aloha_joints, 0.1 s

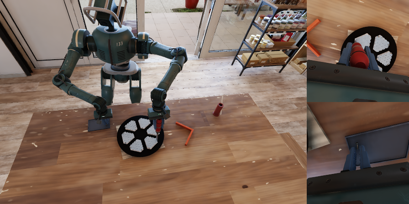R joints 68 15 -85 81 -111 86 53, 469 -23 25, 0 0 -100, 24 -97 0, 10. L joints 111 44 -120 76 -82 68 -137, 599 330 206, 26 6 -96, 24 -97 1, 30. Torso joints 361. Base. Camera 1100 282 983, -66 1 -75, -2 100 4
[1.940, 0.775, -2.086, 1.332, -1.432, 1.194, -2.388, 0.27, 1.186, 0.261, -1.490, 1.420, -1.934, 1.493, 0.918, 0.09, 0.361, 0.000, 0.000, 0.000]

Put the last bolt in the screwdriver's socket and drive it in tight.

[1.933, 0.771, -2.090, 1.327, -1.436, 1.192, -2.389, 0.00, 1.178, 0.258, -1.495, 1.410, -1.941, 1.482, 0.914, 0.09, 0.361, 0.000, 0.000, 0.000]
